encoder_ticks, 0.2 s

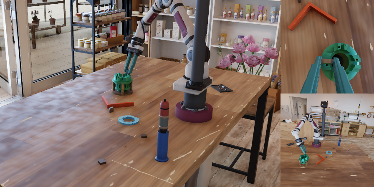R joints 25 37 94 10 68 41, 414 -87 129, 9 42 -90, 98 -22 0, 24. Camera -580 1514 665, 47 -82 -33, -86 -51 3
2338,2469,3122,2162,2825,2512,24

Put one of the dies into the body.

2335,2475,3121,2160,2818,2518,0
